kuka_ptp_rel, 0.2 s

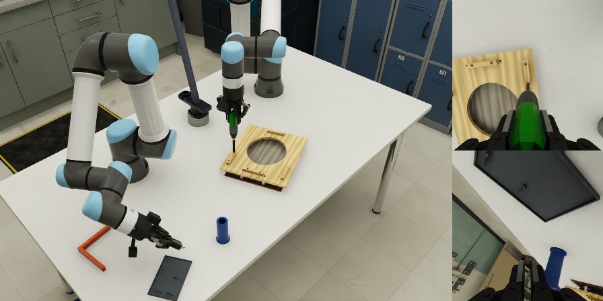R joints -55 10 128 126 41 45, 549 -567 114, 54 55 -64, -84 39 -38, 6. L joints 49 11 95 106 90 -27, 330 -90 233, 1 -1 -100, -97 -25 0, 30. Camera 1286 -1002 1202, -56 51 -65, 69 72 -3

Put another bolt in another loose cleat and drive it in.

R: PTP_REL {A1 2.33, A2 -2.65, A3 0.55, A4 -0.52, A5 1.71, A6 -4.96}
R: GRIP(5.3)
L: GRIP(18.4)
